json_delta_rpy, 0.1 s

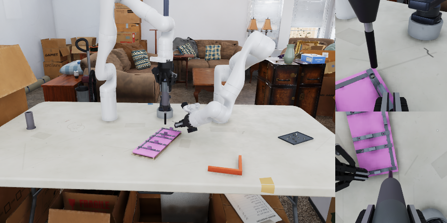R 232 16 242, -1 0 -100, -54 -84 0, 38. L 279 86 57, -69 -54 -48, -62 79 0, 5. Camera 1581 91 585, -94 -4 -33, -5 100 0

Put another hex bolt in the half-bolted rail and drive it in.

{"right": {"grip": 0.33}, "left": {"position": {"x": 5.7, "y": 4.4, "z": 5.7}, "rotation": {"roll": 2.7, "pitch": 1.6, "yaw": 1.7}, "grip": 0.09}}
